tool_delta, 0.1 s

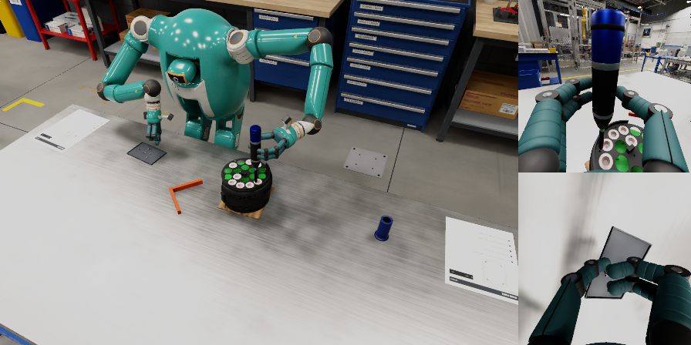R -455 969 1274, -3 95 -33, -9 -33 -94, 0, tips 0 0 145, 12 11 108, -12 11 109. L -12 728 915, -81 0 -59, -59 0 81, 28, tips 0 22 145, 12 -23 146, -12 -23 146. Base. Camera 1007, 0 67 74, 100 1 0

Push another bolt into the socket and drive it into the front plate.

R500500500t500500500i500501500m500500500 L495499501500500500485t500477491i500518494m500520493 B500500500
